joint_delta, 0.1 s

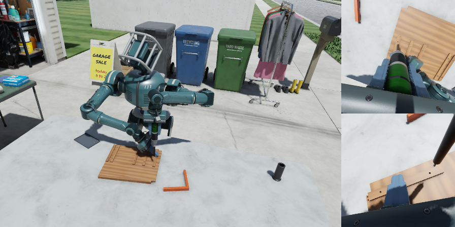R joints 79 5 -98 92 -101 36 -2, 381 209 36, 0 72 -70, 100 0 0, 0. L joints 116 48 -96 100 -70 100 -111, 442 219 240, 0 -1 -100, 26 -97 1, 35. Torso joints 278. Base. Camera 1360 533 930, -83 -21 -51, -27 96 4

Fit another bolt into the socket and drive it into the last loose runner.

R498498496495502504498500 L497501499500497497499465 B500500500
